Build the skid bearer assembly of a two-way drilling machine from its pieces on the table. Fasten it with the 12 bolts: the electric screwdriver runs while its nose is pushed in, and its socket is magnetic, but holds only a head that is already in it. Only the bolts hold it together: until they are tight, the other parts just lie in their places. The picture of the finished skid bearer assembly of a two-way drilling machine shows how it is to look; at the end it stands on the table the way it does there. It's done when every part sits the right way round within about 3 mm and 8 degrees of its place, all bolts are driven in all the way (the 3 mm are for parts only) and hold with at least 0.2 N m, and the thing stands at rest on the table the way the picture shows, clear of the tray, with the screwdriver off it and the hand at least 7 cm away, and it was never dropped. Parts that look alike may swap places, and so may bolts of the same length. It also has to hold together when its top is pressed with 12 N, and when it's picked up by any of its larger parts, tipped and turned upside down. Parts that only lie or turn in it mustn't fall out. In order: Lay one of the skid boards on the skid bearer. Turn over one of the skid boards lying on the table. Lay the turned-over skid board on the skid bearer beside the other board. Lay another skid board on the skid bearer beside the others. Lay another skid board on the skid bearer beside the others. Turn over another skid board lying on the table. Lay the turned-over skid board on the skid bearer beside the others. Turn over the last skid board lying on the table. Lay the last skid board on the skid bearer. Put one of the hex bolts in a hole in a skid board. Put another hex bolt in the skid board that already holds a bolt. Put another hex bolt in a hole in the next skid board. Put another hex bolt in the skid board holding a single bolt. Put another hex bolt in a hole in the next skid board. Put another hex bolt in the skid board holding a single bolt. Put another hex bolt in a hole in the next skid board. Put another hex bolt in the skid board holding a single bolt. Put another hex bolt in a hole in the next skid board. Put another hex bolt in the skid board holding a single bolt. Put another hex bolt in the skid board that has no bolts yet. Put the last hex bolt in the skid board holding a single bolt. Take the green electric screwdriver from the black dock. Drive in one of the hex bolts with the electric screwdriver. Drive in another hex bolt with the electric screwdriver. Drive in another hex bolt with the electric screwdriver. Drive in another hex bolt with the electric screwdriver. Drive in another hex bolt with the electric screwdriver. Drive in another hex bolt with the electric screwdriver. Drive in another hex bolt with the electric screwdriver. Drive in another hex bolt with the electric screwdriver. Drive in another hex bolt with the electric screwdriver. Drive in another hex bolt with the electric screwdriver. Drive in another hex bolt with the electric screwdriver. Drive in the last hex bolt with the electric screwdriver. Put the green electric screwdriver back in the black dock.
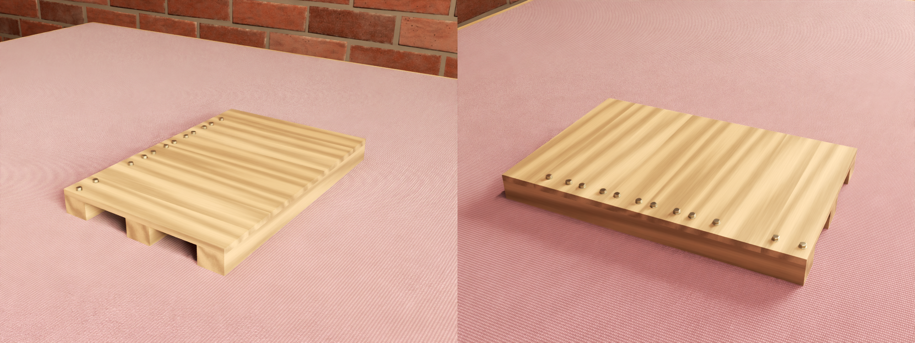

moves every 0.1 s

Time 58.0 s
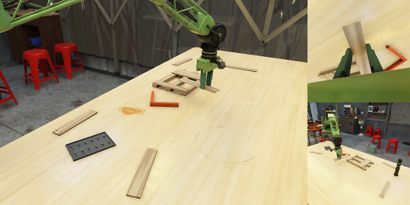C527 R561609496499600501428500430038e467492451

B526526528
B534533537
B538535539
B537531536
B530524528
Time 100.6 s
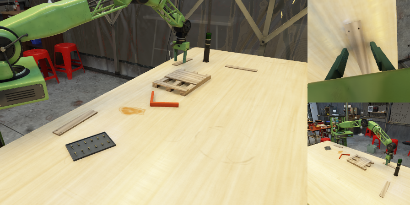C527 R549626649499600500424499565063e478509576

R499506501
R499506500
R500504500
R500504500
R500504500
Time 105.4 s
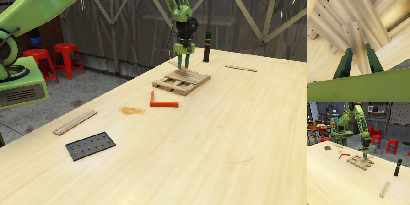C527 R545613572497600500412497452038e485459535

R497500447501478499500
R497500448500478499500
R498500449500479499500
R499504456500482499500
R499507465501486499500
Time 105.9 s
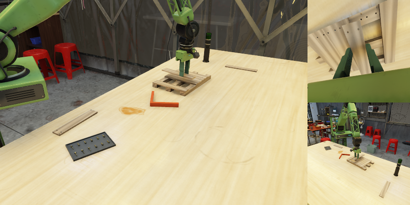C527 R543614547499600501436500423038e489452520

R499513479500491499500
R499517491
R500513499
R500505500
R500501500
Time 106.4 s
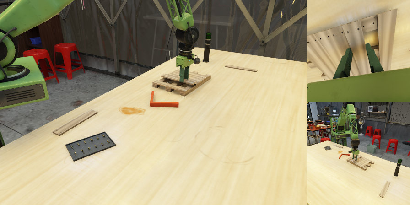C527 R543620543500600501440500420038e492455518

hold
hold
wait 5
R500501500
R500503500500500501500
R500505500
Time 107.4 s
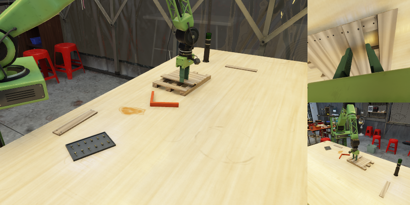C527 R543620543499600501440500420038e492455518

R500505500
R500504500
R500503500
R500503501
R500503501
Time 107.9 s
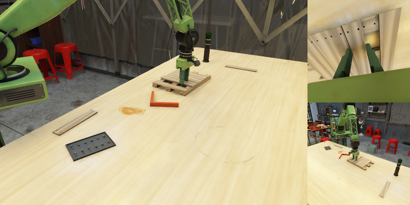C527 R543623543499600501440500420038e493457518

R500503500
R500504500
R500500500
hold
hold
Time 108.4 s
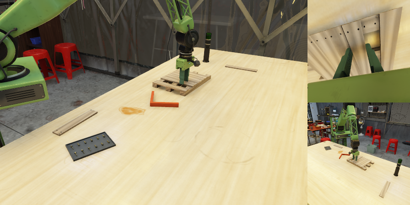C527 R543623543499600501440500420038e493457518

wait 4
R501500501
hold
R501500501
R501500501
R501500501
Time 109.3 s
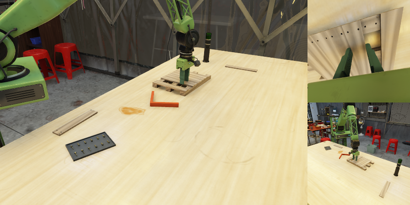C527 R543623543499600501440500420038e494458519

R501500501500500500500
hold
hold
R501500501500500500515
R501500501500500500508
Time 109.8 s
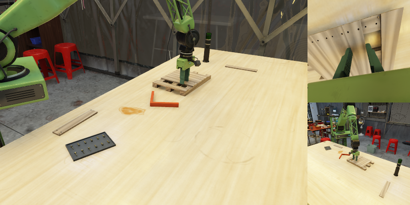C527 R543623543499600500440499420042e494458519

hold
R500501500
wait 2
R500500500
R500499500
R500497500
